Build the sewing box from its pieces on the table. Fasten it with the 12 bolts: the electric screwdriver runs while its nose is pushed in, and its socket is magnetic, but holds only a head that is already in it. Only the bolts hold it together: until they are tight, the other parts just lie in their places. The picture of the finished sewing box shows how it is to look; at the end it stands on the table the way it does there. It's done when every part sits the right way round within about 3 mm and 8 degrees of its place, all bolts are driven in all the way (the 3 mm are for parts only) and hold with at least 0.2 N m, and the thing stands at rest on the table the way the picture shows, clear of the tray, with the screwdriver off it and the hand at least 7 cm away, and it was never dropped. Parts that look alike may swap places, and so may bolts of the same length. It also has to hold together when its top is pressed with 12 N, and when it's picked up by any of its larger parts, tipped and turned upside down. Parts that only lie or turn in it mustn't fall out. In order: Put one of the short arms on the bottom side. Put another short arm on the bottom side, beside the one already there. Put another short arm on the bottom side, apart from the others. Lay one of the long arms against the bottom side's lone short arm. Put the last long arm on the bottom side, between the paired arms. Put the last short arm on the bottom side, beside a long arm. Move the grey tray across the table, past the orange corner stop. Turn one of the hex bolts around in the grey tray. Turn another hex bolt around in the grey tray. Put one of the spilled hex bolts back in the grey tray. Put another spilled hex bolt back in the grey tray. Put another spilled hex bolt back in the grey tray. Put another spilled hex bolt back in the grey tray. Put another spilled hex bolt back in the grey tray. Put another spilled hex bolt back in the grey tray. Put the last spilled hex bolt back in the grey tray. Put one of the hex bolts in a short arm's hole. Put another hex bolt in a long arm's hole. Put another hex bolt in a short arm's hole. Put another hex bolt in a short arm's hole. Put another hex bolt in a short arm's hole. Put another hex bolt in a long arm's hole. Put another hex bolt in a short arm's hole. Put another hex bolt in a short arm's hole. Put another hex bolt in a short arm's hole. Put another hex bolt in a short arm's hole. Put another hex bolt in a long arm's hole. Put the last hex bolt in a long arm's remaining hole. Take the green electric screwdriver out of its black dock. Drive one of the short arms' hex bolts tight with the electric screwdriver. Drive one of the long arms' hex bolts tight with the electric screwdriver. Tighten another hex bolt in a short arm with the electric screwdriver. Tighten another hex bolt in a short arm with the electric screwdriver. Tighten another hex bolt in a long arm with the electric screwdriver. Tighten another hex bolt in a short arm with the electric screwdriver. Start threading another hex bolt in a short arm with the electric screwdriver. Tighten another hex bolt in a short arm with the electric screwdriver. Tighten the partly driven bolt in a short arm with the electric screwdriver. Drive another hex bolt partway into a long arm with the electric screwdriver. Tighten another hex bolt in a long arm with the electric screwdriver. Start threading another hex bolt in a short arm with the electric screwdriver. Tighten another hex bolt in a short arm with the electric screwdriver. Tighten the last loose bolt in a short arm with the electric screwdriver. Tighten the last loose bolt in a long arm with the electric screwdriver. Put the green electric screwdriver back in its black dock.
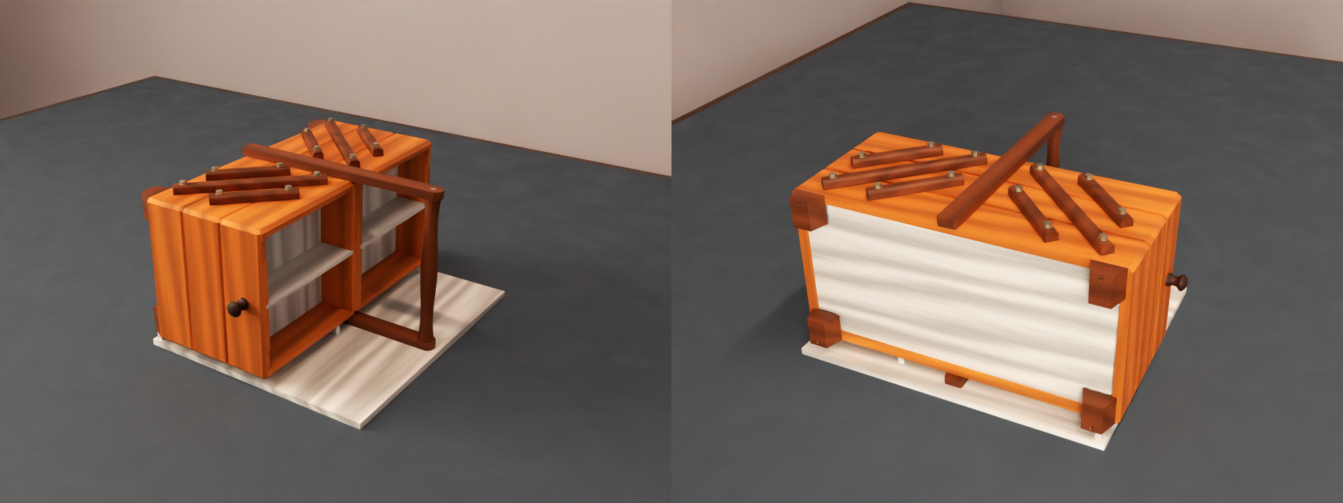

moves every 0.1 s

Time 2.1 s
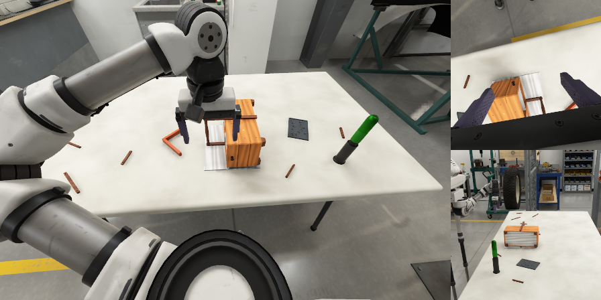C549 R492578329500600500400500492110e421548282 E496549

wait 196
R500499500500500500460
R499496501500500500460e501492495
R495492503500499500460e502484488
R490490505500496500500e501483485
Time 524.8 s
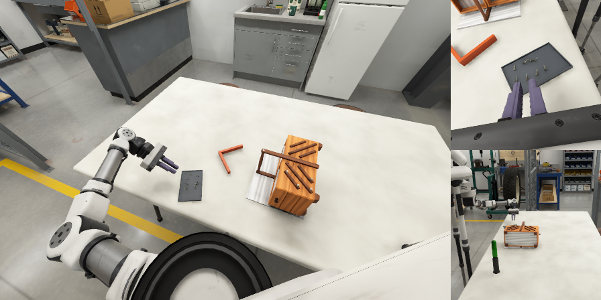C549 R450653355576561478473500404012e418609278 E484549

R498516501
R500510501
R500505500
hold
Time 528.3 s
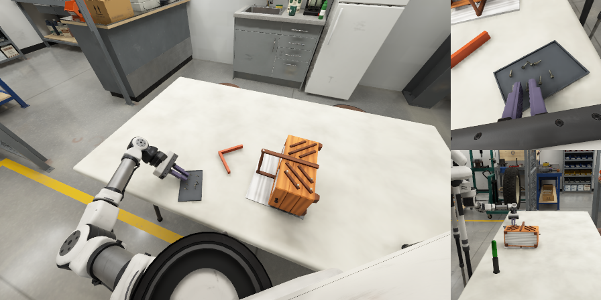C549 R460662353576562479473500404012e420616275 E484549

R501504499
R501502499
hold
R500501500
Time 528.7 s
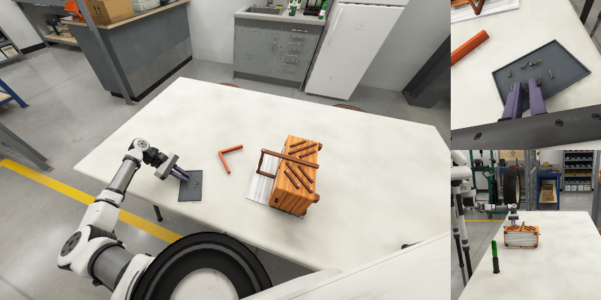C549 R460663352576561478473500404012e420617275 E484549

R500501500500500500495
hold
hold
hold
R500501501500500500497
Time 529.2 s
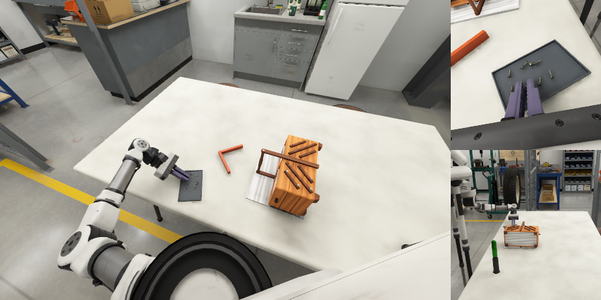C549 R460663352576561478473500404006e420617275 E484549

hold
hold
R500501500500500500497
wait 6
R500500500
R500497500
R500493500
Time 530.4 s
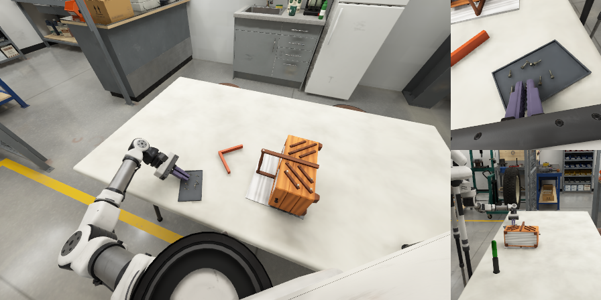C549 R461663352576561478473500404006e420617275 E484549

R500488500
R500483500500500501500
R503477500500501501500
R508471500501502502500
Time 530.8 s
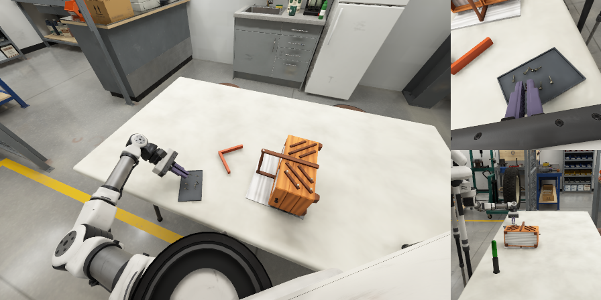C549 R461657352575562478473500404006e418614275 E484549

R515466501501505504500
R521463502502507506500
R530464503503509508500
R536466503504509509500
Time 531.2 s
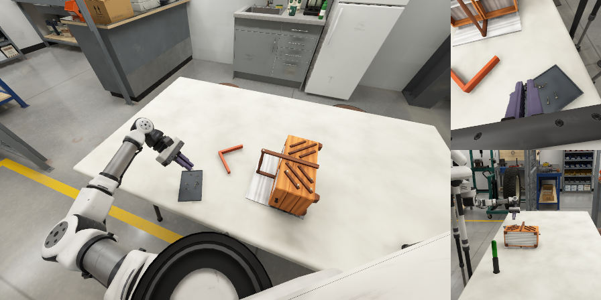C549 R469642353568569474464500407006e417606279 E484549

R542470503504510509500
R544472504504510509500
R546476504505511509500
R547478503505510509500
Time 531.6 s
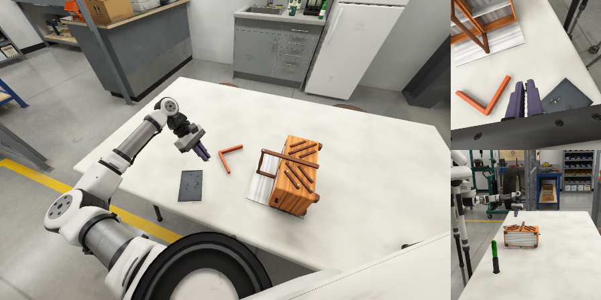C549 R487630355553579469450499413006e419596291 E484549

R549480503506510508500
R550481504506510508500
R551483503506511508500
R551483502507510508500
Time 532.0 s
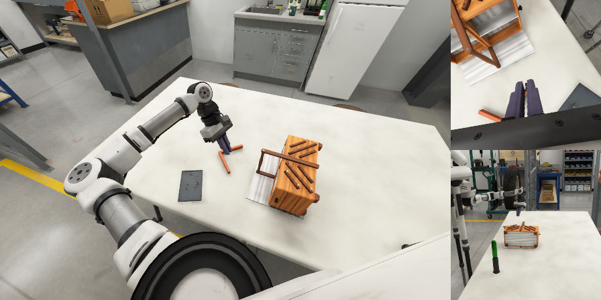C549 R508622356538587469438499422006e427587307 E484549

R552485503507510508500
R552487505507510507500
R552490504508511507500
R551491503508510507500
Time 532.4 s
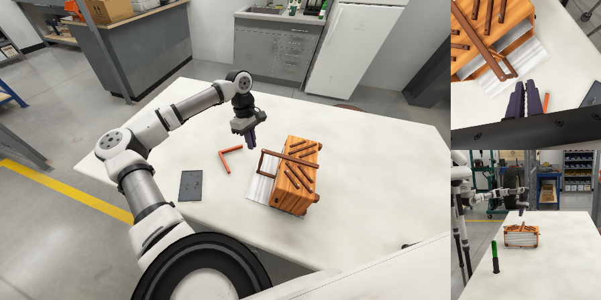C549 R529617358524594474427499432006e442577322 E484549

R551492502508510507500
R551493503509510506500
R552494503509511506500
R552495503509510505500
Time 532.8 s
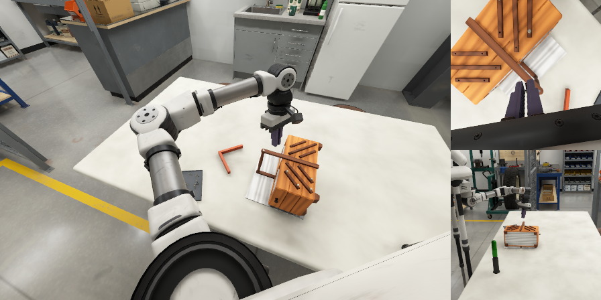C549 R550614359511598483418499443006e462569333 E484549

R552497502509510505500
R551499502509510505500
R548501502509509504500
R543504502508508503500
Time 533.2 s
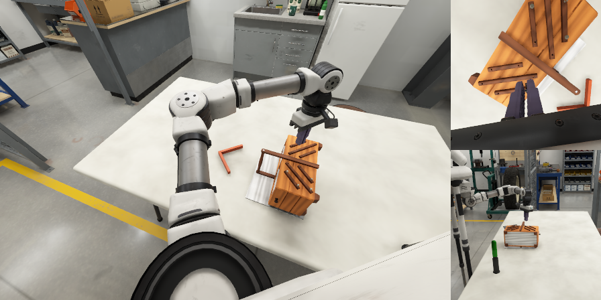C549 R571613360502600494411499455006e483564339 E484549

R537506503505505502500
R531507503503503501500
R524509502502502500500
R517510501
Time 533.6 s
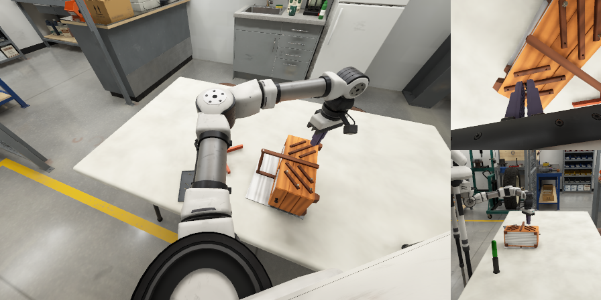C549 R584615361499600499408499460006e497564340 E484549

R509509501
R504507501
hold
hold
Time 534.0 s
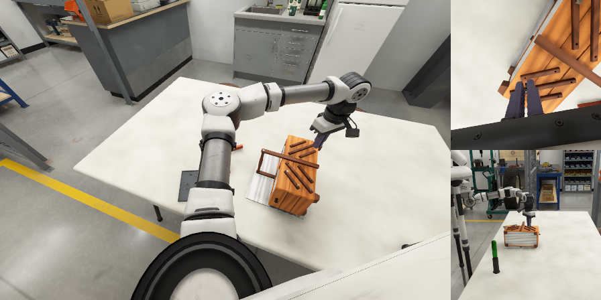C549 R587619361500600500408500461006e500565340 E484549

hold
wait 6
R500502500
R501505500
R501508499
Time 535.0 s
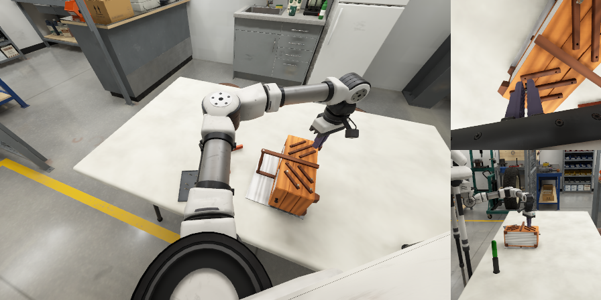C549 R587620361500600500408500461006e500565340 E484549

R502509499
R501508499
R500506500
R499504500
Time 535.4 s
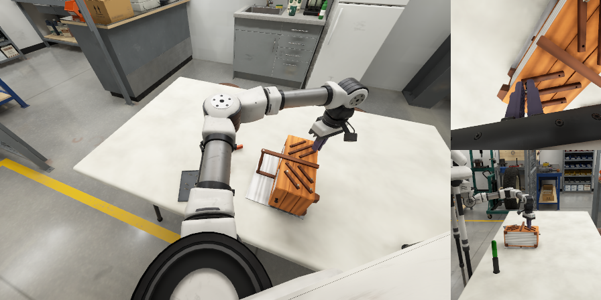C549 R588623361500600500408500461006e500567340 E484549

R500504500
R500503500504500502500
R500502500510500504500
R501501500515500506500
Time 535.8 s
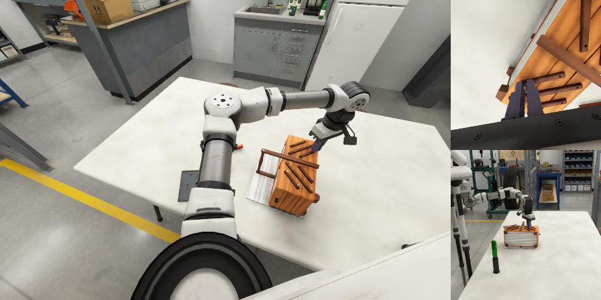C549 R588624361497600506408500461006e500566340 E484549

R501501500516500507500
R501500500516500507500
R500500499516500507500
R500500498517500507500
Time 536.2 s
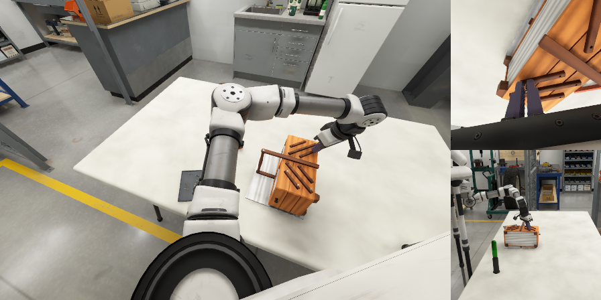C549 R588624361487595529408500461006e505560339 E484549

R501500497517500507500
R501500498513500505500
hold
hold
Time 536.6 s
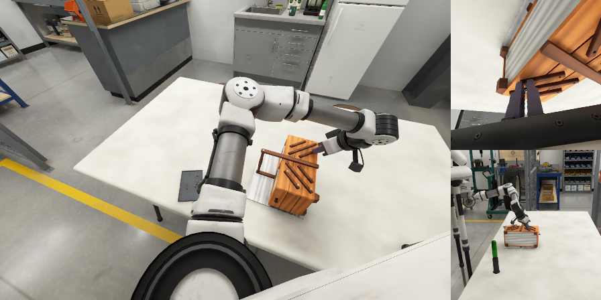C549 R588624360481587545408500461006e510556337 E484549

hold
hold
hold
R500501500
